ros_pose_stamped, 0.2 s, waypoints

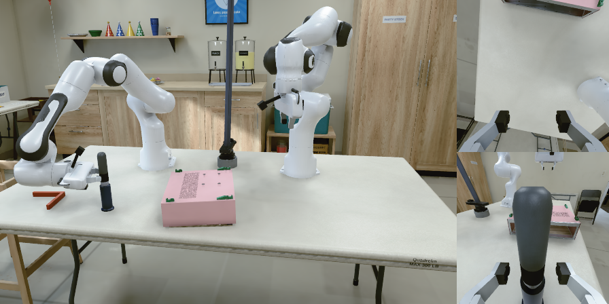R 563 -380 139, -33 94 -8, 94 33 0, 59. L 449 299 331, 0 0 -100, -94 -34 0, 60. Camera 1748 316 617, -94 -17 -29, -17 99 -1
right_pose: {position: {x: 0.5632, y: -0.3799, z: 0.1388}, orientation: {x: -0.427, y: -0.600, z: -0.393, w: 0.551}}
right_gripper: {position: 0.0592}
left_pose: {position: {x: 0.4493, y: 0.2986, z: 0.3308}, orientation: {x: 0.819, y: -0.574, z: -0.002, w: 0.001}}
left_gripper: {position: 0.0595}

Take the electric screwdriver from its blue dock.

right_pose: {position: {x: 0.5596, y: -0.3697, z: 0.1388}, orientation: {x: -0.427, y: -0.601, z: -0.392, w: 0.551}}
left_pose: {position: {x: 0.4492, y: 0.2983, z: 0.3306}, orientation: {x: 0.819, y: -0.574, z: -0.002, w: 0.001}}
